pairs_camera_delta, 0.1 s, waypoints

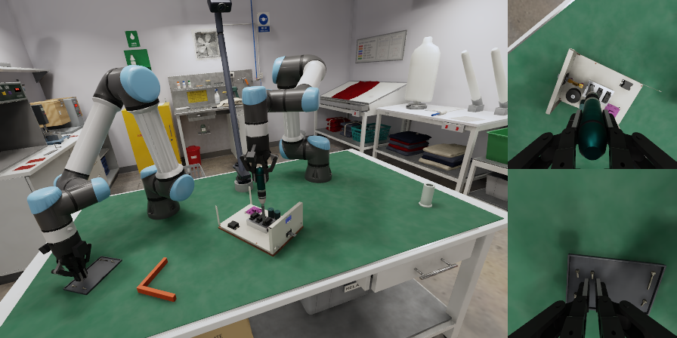R -561 337 781, 8 92 38, 15 -39 91, 8. L 23 24 852, 8 93 37, -96 -3 29, 30. Camera 1360, -8 -92 -38

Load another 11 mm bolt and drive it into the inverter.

R: position x=+0 y=+1 z=+1 grip=+1 | L: position x=+0 y=-1 z=+0 grip=-10
